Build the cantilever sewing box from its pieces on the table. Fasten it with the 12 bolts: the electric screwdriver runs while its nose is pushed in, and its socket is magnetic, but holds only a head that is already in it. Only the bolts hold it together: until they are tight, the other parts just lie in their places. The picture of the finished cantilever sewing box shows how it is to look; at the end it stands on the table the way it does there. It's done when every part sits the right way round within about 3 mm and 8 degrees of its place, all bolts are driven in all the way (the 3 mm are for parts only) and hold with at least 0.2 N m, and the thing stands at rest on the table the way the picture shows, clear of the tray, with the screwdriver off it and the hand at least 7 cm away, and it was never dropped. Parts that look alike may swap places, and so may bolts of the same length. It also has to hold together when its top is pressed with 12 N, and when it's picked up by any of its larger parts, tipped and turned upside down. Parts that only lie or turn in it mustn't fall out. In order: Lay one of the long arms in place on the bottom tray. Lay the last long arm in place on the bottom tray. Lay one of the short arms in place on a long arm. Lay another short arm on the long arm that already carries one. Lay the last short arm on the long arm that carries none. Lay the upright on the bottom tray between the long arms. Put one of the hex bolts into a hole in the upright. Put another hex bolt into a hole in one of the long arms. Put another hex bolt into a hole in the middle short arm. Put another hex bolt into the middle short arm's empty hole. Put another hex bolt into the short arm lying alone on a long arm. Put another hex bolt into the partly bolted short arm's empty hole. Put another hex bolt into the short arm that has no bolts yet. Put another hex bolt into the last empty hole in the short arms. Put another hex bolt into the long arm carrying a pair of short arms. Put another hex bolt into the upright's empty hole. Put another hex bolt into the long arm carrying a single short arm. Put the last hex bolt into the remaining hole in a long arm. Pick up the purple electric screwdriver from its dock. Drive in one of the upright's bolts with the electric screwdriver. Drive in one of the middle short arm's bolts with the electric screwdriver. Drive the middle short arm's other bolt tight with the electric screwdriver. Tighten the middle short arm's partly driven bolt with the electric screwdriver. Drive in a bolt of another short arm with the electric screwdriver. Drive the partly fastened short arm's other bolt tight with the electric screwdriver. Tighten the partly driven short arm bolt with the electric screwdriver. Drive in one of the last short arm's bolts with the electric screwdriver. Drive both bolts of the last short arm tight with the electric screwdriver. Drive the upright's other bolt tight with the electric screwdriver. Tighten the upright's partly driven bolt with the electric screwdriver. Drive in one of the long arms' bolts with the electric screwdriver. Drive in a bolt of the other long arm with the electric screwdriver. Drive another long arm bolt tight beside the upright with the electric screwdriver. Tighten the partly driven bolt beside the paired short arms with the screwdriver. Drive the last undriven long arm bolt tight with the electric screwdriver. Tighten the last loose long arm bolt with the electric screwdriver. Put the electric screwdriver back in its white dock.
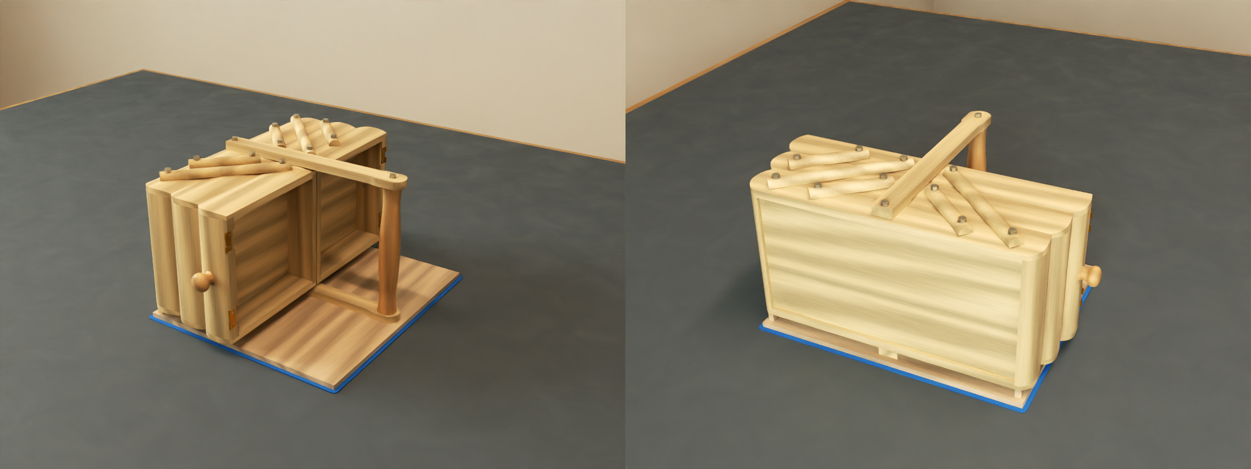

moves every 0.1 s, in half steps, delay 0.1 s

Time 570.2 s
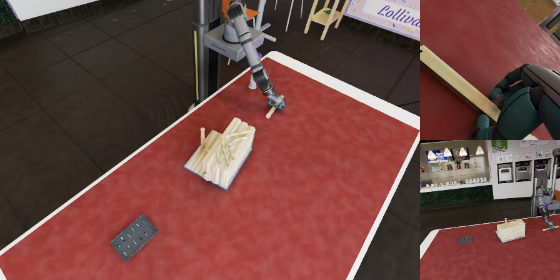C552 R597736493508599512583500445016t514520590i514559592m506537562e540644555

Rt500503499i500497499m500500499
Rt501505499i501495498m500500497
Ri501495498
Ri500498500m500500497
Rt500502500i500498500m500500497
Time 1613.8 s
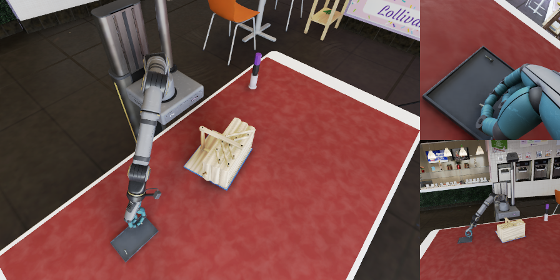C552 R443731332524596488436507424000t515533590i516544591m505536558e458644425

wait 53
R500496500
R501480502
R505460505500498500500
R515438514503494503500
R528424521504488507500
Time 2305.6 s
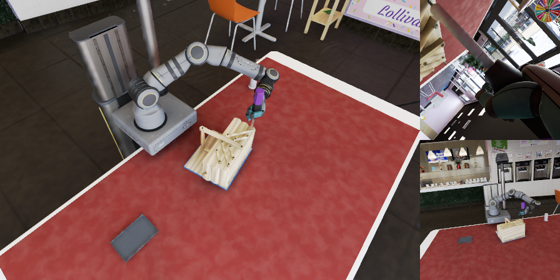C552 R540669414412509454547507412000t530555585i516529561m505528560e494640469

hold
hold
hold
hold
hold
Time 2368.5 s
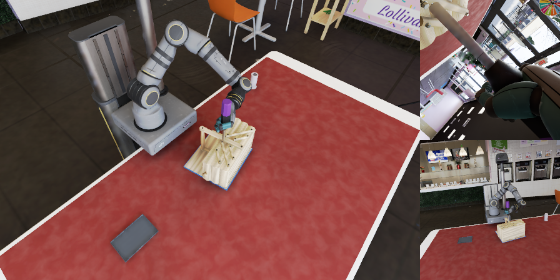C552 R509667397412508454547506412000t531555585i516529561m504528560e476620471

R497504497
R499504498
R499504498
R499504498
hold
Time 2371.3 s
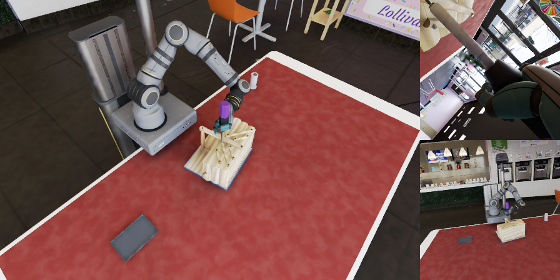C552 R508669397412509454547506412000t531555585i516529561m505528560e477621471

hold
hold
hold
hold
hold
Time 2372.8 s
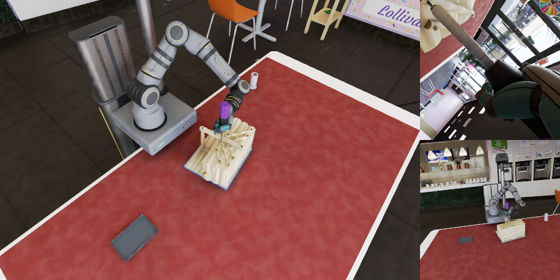C552 R508670397412509454547505412000t531555585i516529561m505528560e477621471

R499504498
hold
hold
Rm500510487
R500500498
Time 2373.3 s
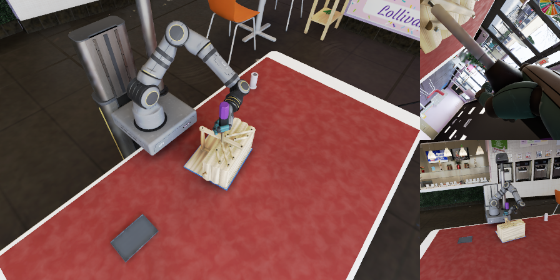C552 R508670397412509454547505412000t531555585i516529561m504528560e477621471

hold
R502498499m501510487
R502498499
hold
hold
hold
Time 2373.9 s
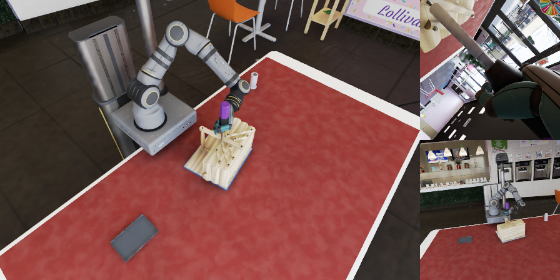C552 R509670397412508454547506412000t531555585i516529561m505528560e477621471

Rt497504498
hold
hold
hold
hold
Rt498505497
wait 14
Rt499505497
hold
hold
hold
hold
hold
hold
hold
hold
hold
hold
Rt498506496m500510487
hold
hold
hold
hold
Rt498505497
hold
hold
hold
hold
hold
Rt497505497
hold
hold
hold
hold
R499500498
R497502497
R497504497i502508484
R499506498
R499508496
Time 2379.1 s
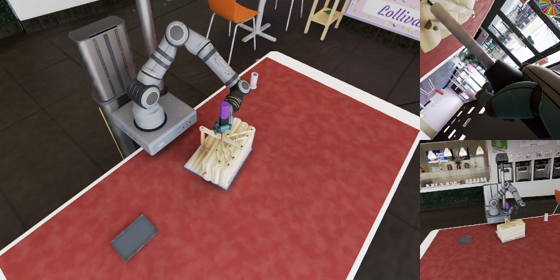C552 R508670397412509454547506412000t530555585i516529561m505528560e477621471

hold
hold
Rt498505497
R499502498
hold
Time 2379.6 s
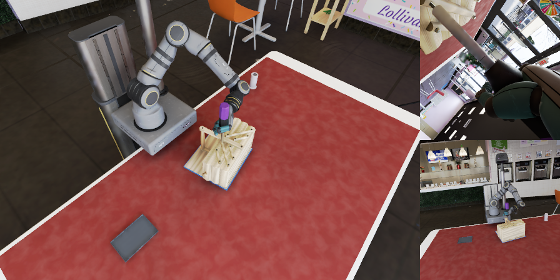C552 R508671396412509454547506412000t530555585i516529561m505528560e477621471

hold
hold
hold
R499502498
hold
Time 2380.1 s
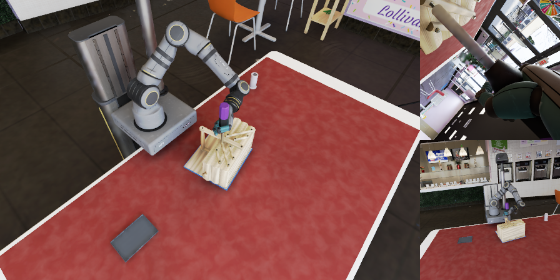C552 R508671396412509454547506412000t530555585i516529561m505528560e477621471

hold
hold
hold
R499498498
R500496498e502506509
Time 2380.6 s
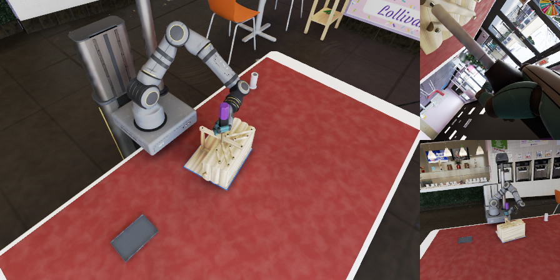C552 R508671396412509454547506412000t530555585i516529561m505528560e477621471

R500494498
hold
hold
hold
hold
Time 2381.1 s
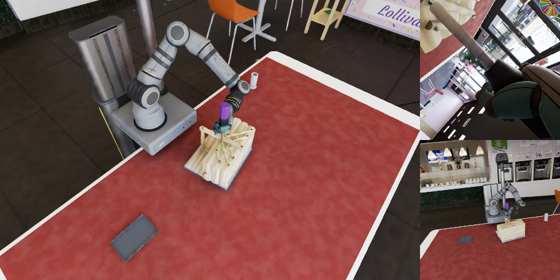C552 R508670396412508454547506412000t530555585i516529561m505528560e477622472

hold
hold
hold
hold
hold
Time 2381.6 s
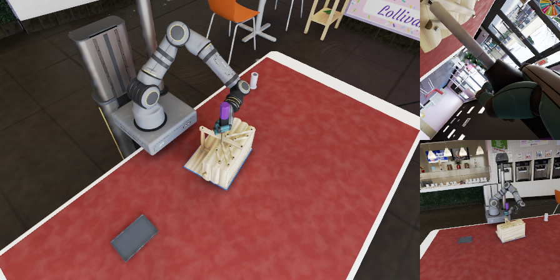C552 R508670396412508454547506412000t530555585i516529561m505528560e477622472

Rt499505497
Ri502508483
hold
hold
hold
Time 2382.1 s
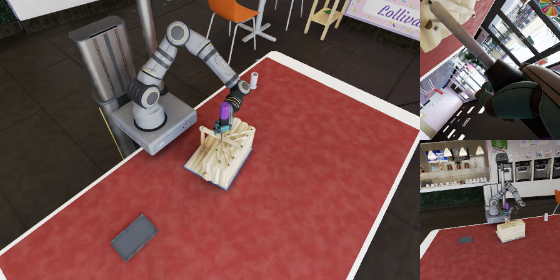C552 R508670396412508454547506412000t531555585i517529561m505528560e477622472

hold
hold
hold
hold
hold
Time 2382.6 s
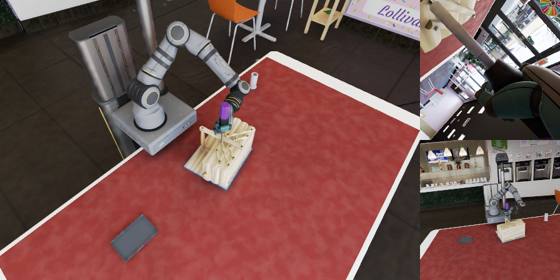C552 R508670396412508454547506412000t531555585i517529561m505528560e477622472

hold
hold
Rt497505497
hold
hold
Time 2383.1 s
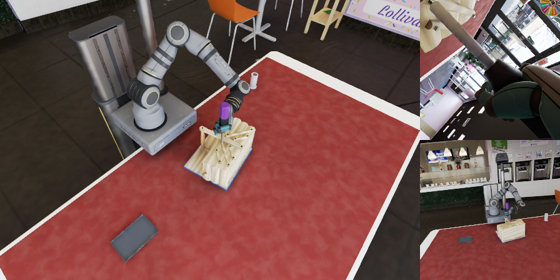C552 R508670396412508454547506412000t531555585i517529561m505528560e477622472

hold
hold
hold
hold
hold
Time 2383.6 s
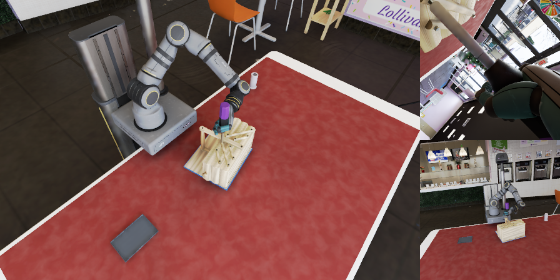C552 R508670396412508454547506412000t531555585i517529561m505528560e477622472

hold
hold
hold
hold
Ri501508484
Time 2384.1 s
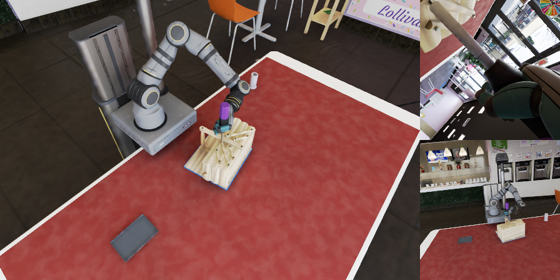C552 R508670396412508454547506412000t531555585i517529561m505528560e477622472

hold
hold
Rm499509487
hold
hold
hold
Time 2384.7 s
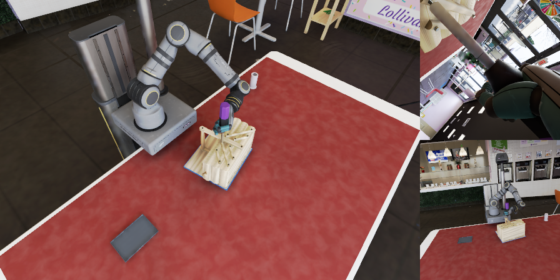C552 R508670396412508454547506412000t530555585i516529561m504528560e477622472

hold
hold
Rm500509487
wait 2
Rm501510487
hold
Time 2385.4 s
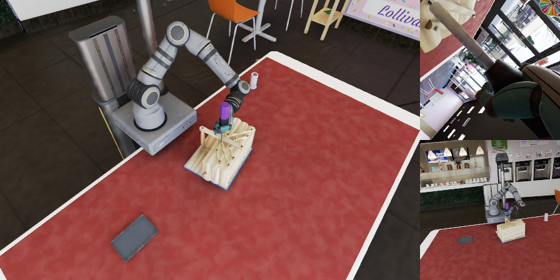C552 R508670396412508454547506412000t530555585i516529561m504528560e477622472

hold
hold
hold
Ri502508483
R500500498
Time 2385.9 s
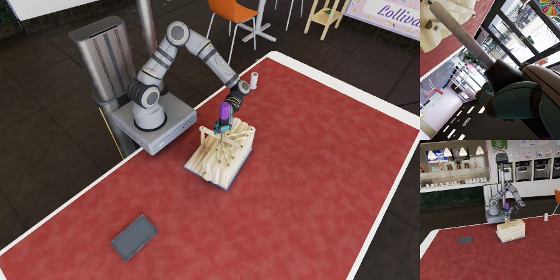C552 R508670396412508454547506412000t530555585i516529561m505528560e477622472

R499502498
R499504498t498506497
R499506498
R499508498
R499508498
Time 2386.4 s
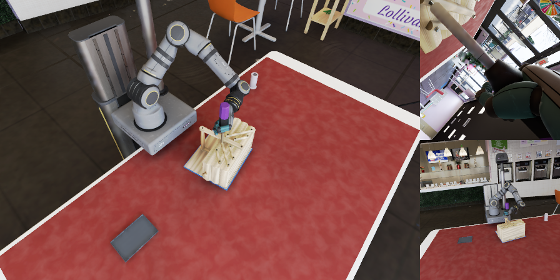C552 R508670396412508454547506412000t530555585i516529561m505528560e477622472

hold
hold
Rm500509487
hold
hold
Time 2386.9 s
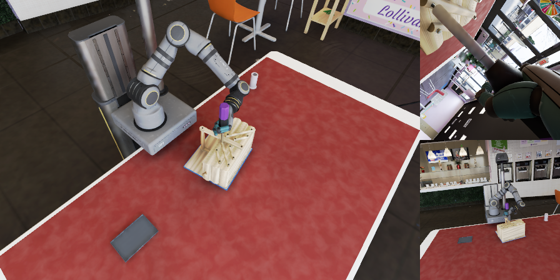C552 R508671396412509454547506412000t531555586i516529561m505528560e478622472

R500504498
R500506498
hold
Rt498505496
R498504500
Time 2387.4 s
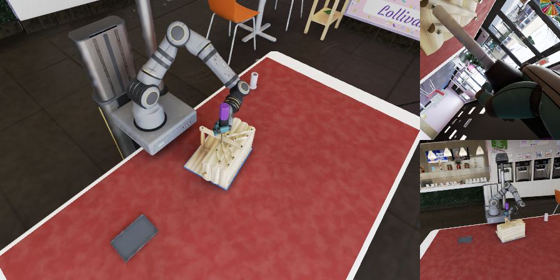C552 R508671396412509454547505412000t531555586i516529561m505528560e478622472

hold
Rt498505497
R500504498
Rt498505498
hold
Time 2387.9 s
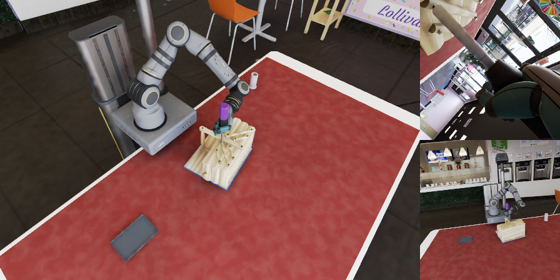C552 R508671397412509454547505412000t530555585i516529561m505528560e478622472

hold
R499504496
hold
R499504498m500510487
hold
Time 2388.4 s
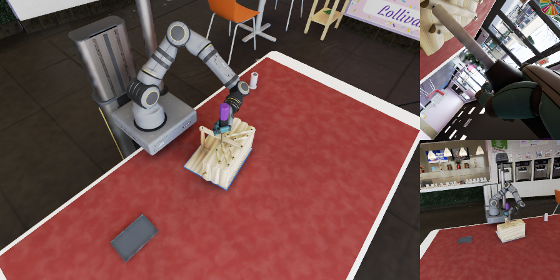C552 R508671396412509454547505412000t531555586i516529561m505528560e478622472

hold
R500504498
hold
hold
R499506498
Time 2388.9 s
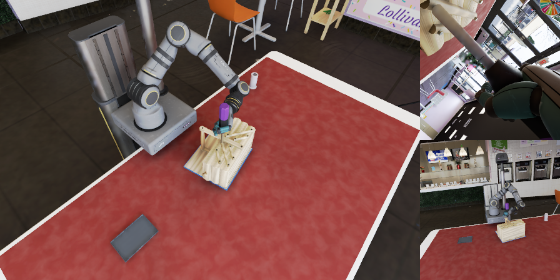C552 R508671397412509454547505412000t531555586i516529561m505528560e478622472

hold
R500504498
R500504498
hold
hold
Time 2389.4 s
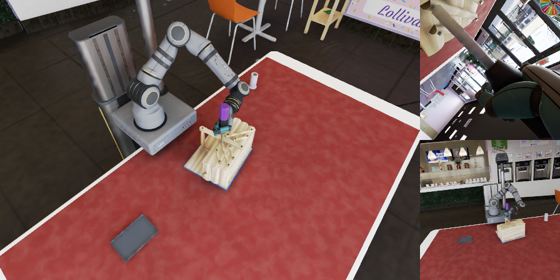C552 R508672397412509454547505412000t531555586i516529561m505528560e478623472

R499506498
hold
hold
hold
hold
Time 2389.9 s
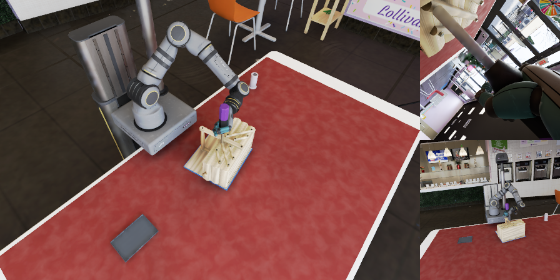C552 R508672396412509454547505412000t531555586i516529561m504528560e478623472

hold
hold
Rt498506496
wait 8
Rm500509486
hold
hold
Rt497505497
hold
hold
hold
hold
hold
hold
Rt498505497
hold
hold
hold
Rm501510487
hold
hold
hold
hold
hold
hold
hold
Ri503508484
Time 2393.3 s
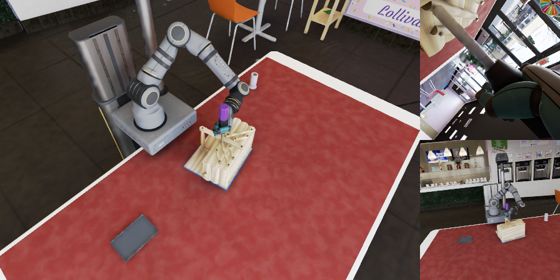C552 R508672397412509454546505412000t530555585i517529561m505528560e478623472

hold
hold
Rt498505497m500510487
hold
hold
Ri502508483
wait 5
Rm499510487
Ri501508483
hold
Rt498504497
hold
Rm501510487
hold
hold
Rt498504498
hold
hold
hold
hold
R500502498
R500500498
R502496499
R502496499i502508484
R502496499t498505498
